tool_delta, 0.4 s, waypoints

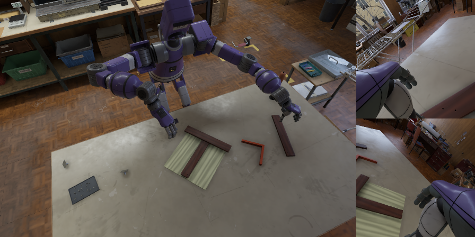R -92 827 578, -1 100 0, 66 0 -75, 68, tips 15 5 124, 21 88 126, 4 88 125, -13 89 122. L 612 1027 755, 0 100 -7, -100 0 -1, 72, tips 15 -3 125, 21 -90 126, 4 -91 126, -12 -91 122. Base. Camera 1119, -4 79 61, 100 5 0

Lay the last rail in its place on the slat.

R500500500500500500499t500500500i500500500m500500500r500500500 L506521569501500499499t500500500i500500500m500499500r500500500 B500500500
